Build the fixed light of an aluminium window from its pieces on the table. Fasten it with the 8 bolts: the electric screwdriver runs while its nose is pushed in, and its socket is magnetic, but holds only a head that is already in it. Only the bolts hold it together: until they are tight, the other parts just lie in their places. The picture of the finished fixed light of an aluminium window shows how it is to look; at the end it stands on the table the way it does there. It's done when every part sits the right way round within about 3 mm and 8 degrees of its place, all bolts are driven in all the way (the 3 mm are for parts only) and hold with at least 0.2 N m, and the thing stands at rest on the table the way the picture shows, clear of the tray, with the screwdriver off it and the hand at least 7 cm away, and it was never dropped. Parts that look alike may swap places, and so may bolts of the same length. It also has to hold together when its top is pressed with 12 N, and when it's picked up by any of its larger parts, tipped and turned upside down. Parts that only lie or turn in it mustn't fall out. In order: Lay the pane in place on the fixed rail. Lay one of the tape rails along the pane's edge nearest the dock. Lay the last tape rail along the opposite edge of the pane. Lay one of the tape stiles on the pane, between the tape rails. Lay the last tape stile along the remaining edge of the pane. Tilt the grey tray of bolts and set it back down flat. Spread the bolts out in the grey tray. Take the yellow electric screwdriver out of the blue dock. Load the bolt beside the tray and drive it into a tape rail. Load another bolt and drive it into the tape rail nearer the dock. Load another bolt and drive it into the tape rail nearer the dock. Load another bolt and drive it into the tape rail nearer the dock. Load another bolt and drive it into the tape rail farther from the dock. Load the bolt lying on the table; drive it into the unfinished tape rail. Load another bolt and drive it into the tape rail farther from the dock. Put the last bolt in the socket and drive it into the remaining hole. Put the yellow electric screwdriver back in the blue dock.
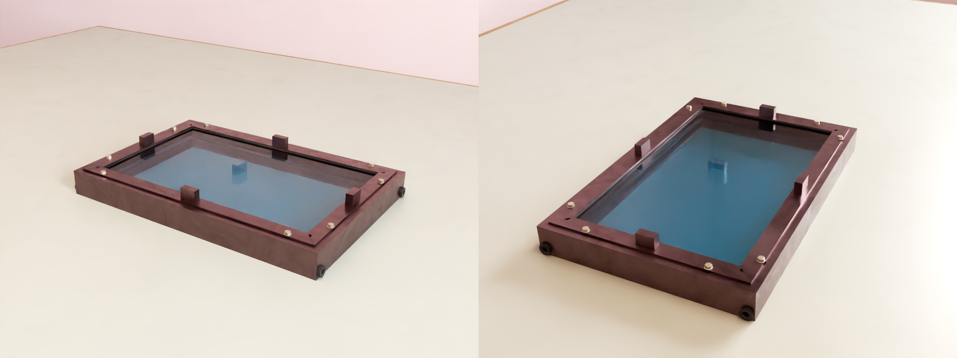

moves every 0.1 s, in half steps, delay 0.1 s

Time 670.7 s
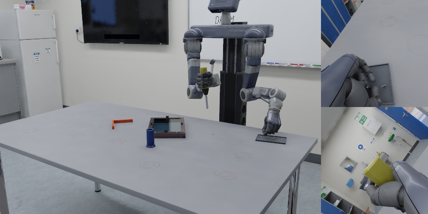C514 R561563656523486404403493477000t536564603i520535571m505534571r491529568l479528566e556606778 L636643667466594505511498599002t517465606i518441608m507457574r490460566l479461560e641608764

Rl499512479 L487520503500506500500
L495516504
hold
L500500503
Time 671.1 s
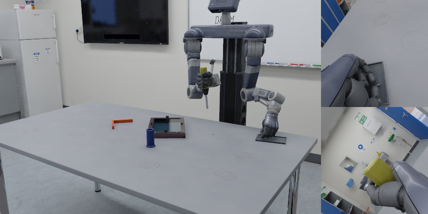C514 R561563656523486404403493477000t536564603i520535571m505534571r491529568l479528566e556606778 L633647668466594507516498599002t517465606i518441608m507457574r490460566l479461560e641608765

hold
Rr499514484
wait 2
L500500503498502501500
Ri501509482 L498504501
Rr498514484 L498506501
